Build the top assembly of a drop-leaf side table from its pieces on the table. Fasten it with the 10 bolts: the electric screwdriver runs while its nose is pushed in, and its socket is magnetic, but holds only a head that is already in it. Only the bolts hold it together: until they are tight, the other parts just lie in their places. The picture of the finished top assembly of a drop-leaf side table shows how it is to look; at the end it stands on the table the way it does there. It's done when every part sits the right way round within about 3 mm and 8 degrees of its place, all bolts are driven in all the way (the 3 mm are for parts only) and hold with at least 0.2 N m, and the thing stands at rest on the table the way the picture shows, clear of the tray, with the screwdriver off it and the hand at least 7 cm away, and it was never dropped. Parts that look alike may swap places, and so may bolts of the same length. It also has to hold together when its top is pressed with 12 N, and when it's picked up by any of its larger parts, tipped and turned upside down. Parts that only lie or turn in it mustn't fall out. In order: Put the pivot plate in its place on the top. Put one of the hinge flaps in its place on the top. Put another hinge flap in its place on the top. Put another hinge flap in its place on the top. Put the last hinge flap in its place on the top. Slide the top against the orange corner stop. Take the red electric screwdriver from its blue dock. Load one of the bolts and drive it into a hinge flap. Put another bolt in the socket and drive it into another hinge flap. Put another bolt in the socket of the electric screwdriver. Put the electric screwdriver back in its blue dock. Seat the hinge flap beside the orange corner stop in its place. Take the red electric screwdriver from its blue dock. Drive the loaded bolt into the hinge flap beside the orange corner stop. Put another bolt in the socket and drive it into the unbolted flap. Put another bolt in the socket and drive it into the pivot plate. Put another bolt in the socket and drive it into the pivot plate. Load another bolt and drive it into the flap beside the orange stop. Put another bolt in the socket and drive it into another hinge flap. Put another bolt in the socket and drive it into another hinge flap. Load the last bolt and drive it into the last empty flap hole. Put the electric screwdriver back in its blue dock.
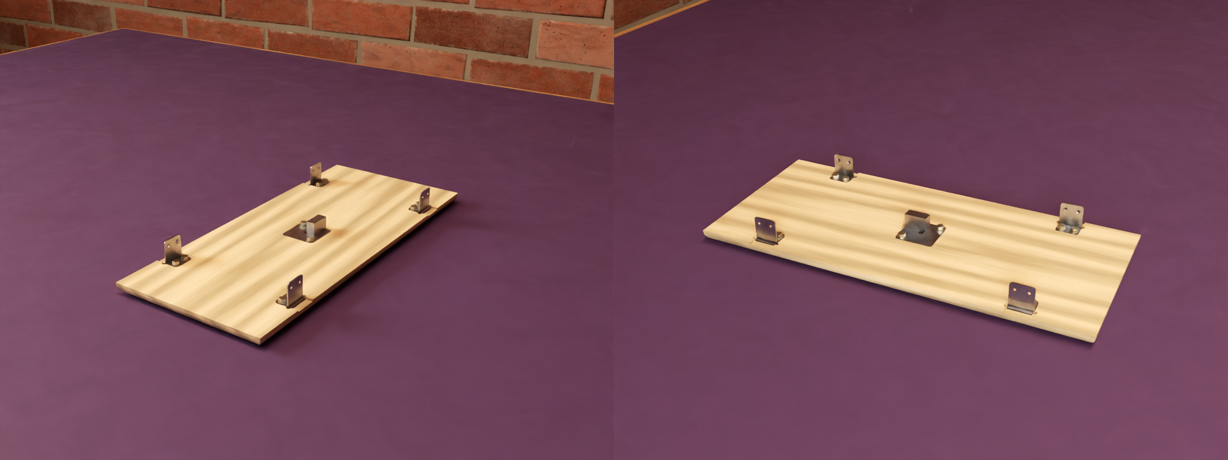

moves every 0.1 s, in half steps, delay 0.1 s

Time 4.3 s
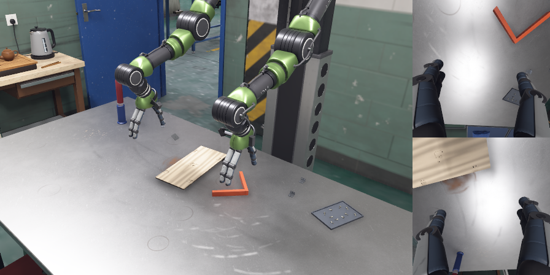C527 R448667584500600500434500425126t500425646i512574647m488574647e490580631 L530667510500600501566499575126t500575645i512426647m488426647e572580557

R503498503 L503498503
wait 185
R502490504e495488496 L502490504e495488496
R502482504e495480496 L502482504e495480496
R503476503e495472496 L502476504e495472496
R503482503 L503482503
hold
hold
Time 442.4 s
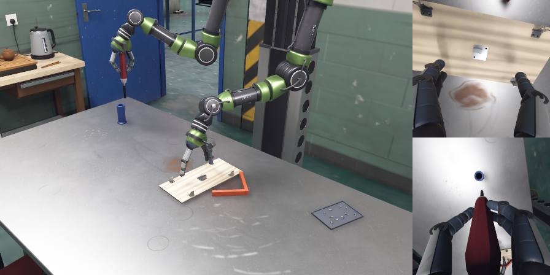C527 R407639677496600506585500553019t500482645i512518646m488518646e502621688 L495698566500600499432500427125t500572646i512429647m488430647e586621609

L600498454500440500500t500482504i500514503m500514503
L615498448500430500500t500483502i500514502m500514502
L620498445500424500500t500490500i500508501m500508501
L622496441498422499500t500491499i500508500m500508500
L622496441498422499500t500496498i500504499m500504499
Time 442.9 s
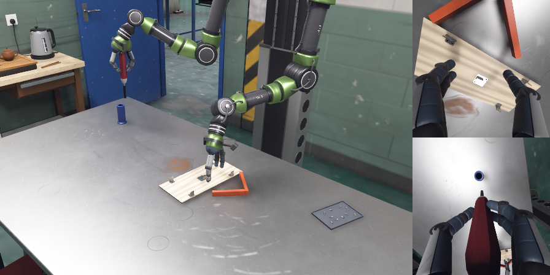C527 R407639677496600506585500553019t500482645i512518646m488518646e502621688 L514697558500600500466500406085t500549651i512446651m488447651e595623611

L623498439498422499500t500494498i500506499m500506499
L623498439498422499500t500496498i500505498m500505498
L624498440498420499500t500491497i500509498m500509498
L624498440498420499500t500490496i500510497m500510497
L623500442498420499500t500484495i500515496m500515496
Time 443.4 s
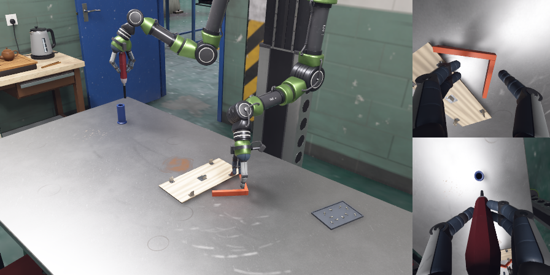C527 R407639677496600506585500553019t500482645i512518646m488518646e502621688 L537697546500600500519500402066t500539648i512456649m488456649e602623613

L623498442498422499500t500489496i500512497m500512497
L623496442500422500500t500491497i500510498m500510497
L623496442501420498500t500498498i500504498m500504498
L624496440501420498500t500498498i500503498m500503498
L624498440500420497500t500501498i500500498m500500498
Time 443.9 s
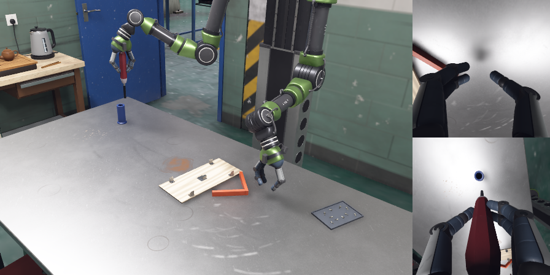C527 R407639677496600506585500553019t500482645i512518646m488518646e502621688 L561697535499600500568500426034t500524642i512472645m488473644e603623613

L626500439500422497500t500499498i500501498m500501498
L627500437498422499500t500501498i500499498m500499498
L628498439500422500500t500498498i500501498m500501498
L630498440500422500500t500501498i500500498m500499498
L627498440501420498500t500498498i500501498m500501498
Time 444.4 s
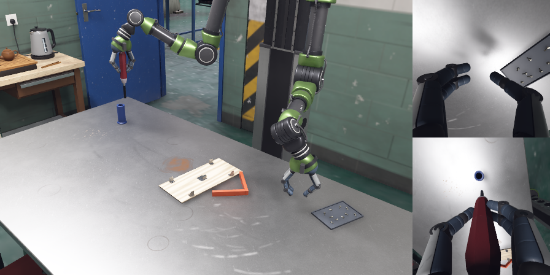C527 R407639677496600506585500553019t500482645i512518646m488518646e502621688 L585697522500600500596500472032t500523639i512473641m488474641e601623605

L624500440501422498500t500501498i500500498m500500498
L619500441501422498500t500499497i500501498m500501498
L613498444501428498500t500497497i500502498m500502498
L601496452501436498500t500486484i500514486m500514486
L582496462500448497500
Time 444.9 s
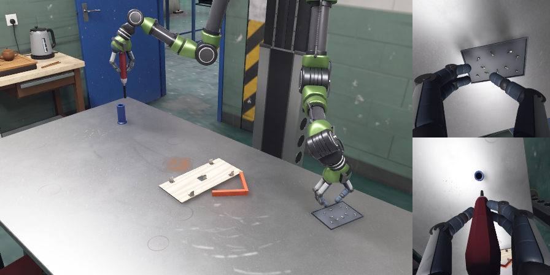C527 R407639677496600506585500553019t500482645i512518646m488518646e502621688 L609697510499600500597500525029t500522635i512475638m488475638e602619589

L554496477498466499500t500483488i500519489m500519489
Lt500503505i500501502m500500502
Lt500507508m500497505
L503498500500498500500i500494504
hold
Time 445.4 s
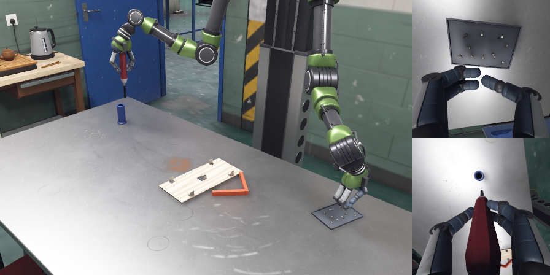C527 R407639677496600506585500553019t500482645i512518646m488518646e502621688 L620696505500600500588500547005t500511627i512489629m488489629e605616580

hold
hold
hold
hold
hold
hold
hold
hold
hold
hold
hold
hold
hold
Ri500484494
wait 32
R504498498500498500500 L500502503500498500500
R517500486494490500500 L485510508500492497500
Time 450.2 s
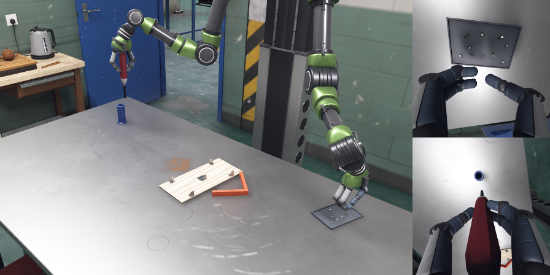C527 R407639677496600506585500553019t500482645i512518646m488518646e502621688 L619696505500600500588500547011t500515629i512486630m488486630e605616579

R536504467492480501500 L467522517500482497500
R557508446486468501500 L448536524498472496500
R574510429480460502500 L438544529498466496500
R583512418477454502500 L440548527498468496500
R588516412475450502500 L449546522500472497500
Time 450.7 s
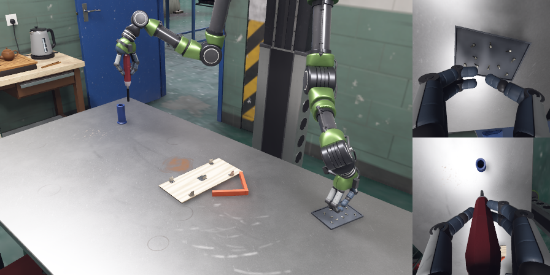C527 R414641670495600499576504565019t500482645i512518646m488518646e509622688 L613701508502600500581498558011t500515629i512486630m488486630e603616579

R591518409473448501500 L466540515500480497500
R593520406473448501500 L480530512
R593520406473446501500 L490518505
R592520405473446501500
R590520406473446501500
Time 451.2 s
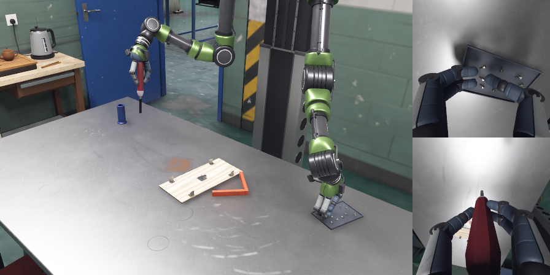C527 R432645651497598481549517585019t500482645i512518646m488518646e522623689 L606709511505600500573497568011t500515629i512486630m488486631e600614575

R588520406474446499500 L500500503
R589520405474446499500
R590520403473446501500
R589520402473448501500
R589518402473448501500
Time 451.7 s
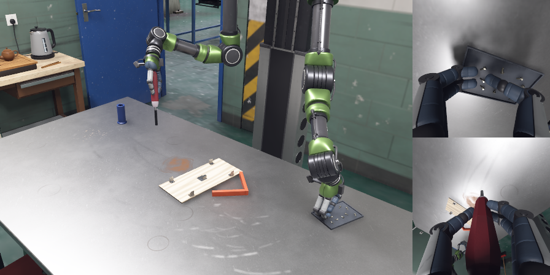C527 R450649632507594466516533593019t500482645i512518646m488518646e529623691 L605709511504600500573497568011t500515629i512486630m488486631e600614575

R590520403473446501500
R592518405473446501500
R592520405473446501500
R593520406473446501500
R592520405473446501500
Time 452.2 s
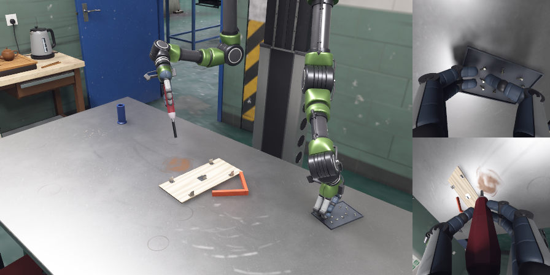C527 R468653612520587455482548586019t500482645i512518646m488518646e529623693 L605710511504600500573497568011t500515629i512486630m488486631e600614575

R589518405473446501500
R587518404473446501500
R588520406474446499500
R588518406474446499500
R586518405473446501500
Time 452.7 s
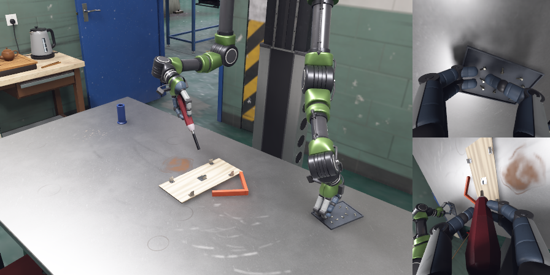C527 R486657593537579451454561564019t500482645i512518646m488518646e522623689 L605710511504600500573497568011t500515629i512486630m488486631e600614575

R587518404473448501500
R587520404473448501500
R588518406476448500500
R584516414476450500500
R573514423479456500500
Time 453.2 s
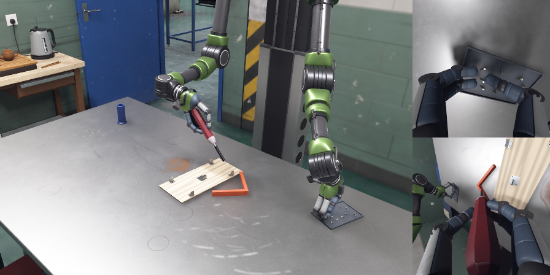C527 R504662574554571455436569532019t500482645i512518646m488518646e512622674 L605710511504600500573497568011t500515629i512486630m488486631e600614575

R562510437482462500500
R541506458
R521500481493486502500
R507498495
hold
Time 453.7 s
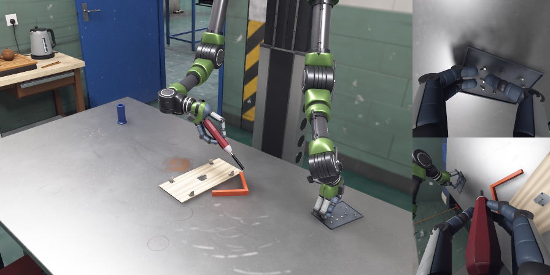C527 R515664562563567461430571509019t500482645i512518646m488518646e506617659 L605710511504600500573497568011t500515629i512486630m488486631e600614575

hold
hold
hold
hold
hold
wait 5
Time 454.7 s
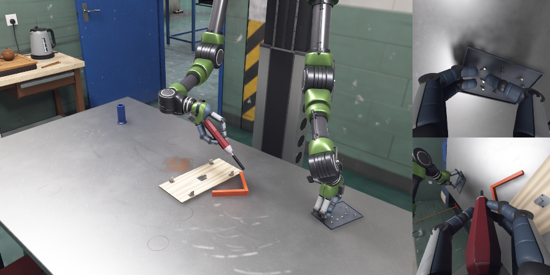C527 R515664562563567461430571508019t500482645i512518646m488518646e506617659 L605710511504600500573497568011t500515629i512486630m488486631e600614575

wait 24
L500498503
L499504504
L499510507500498500500
L498514509
L499516507
L499512504499500502500
L499510504
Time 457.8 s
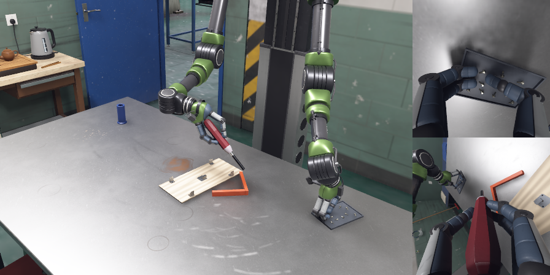C527 R515664562563567461430571508019t500482645i512518646m488518646e506617659 L605712512505600500572497569011t500515629i512486630m488486631e600613574

hold
L500510503
hold
Lt500501502
Li500499501
hold
Lt500501503i500499502m500499500
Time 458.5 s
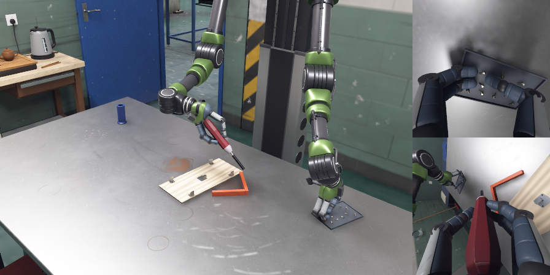C527 R515664562563567461430571508019t500482645i512518646m488518646e506617658 L605712512504600500572497569011t500515628i512486630m488486630e600613574

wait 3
Lt500502503
Lt500501503i500500501m500501500
L499508504t500496501i500505500m500505500
L499506504
Lt500496501i500505500m500505500
L500504506t500496501i500505500m500505500
Lt500496501m500505500
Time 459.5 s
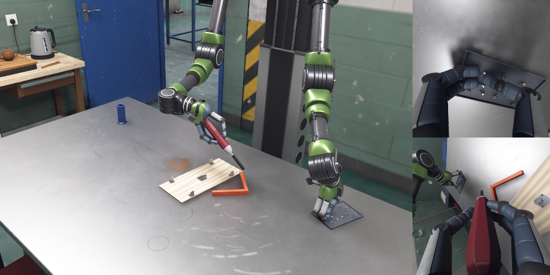C527 R515664562563567461430571508019t500482645i512518646m488518646e506617658 L605712511504600500572498569003t500510629i512490630m488491631e600613574

Lt500496501i500505500m500505500
Lt500500501i500501500m500501500
Lt500498499i500502499m500502499
L502504504t500497498i500503498m500504498
Lt500496498
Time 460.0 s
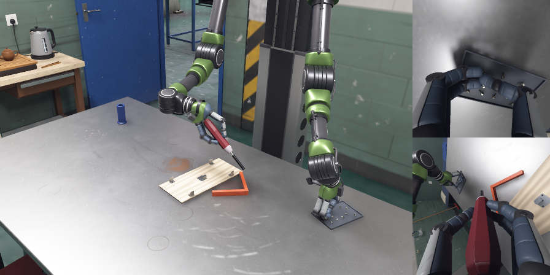C527 R515664562563567461430571508019t500482645i512518646m488518646e506617658 L605712512504600500572498569000t500505628i512494630m488495630e600614574

L500500503i500503499
L500494503
L500486503
L502478501
L502472501
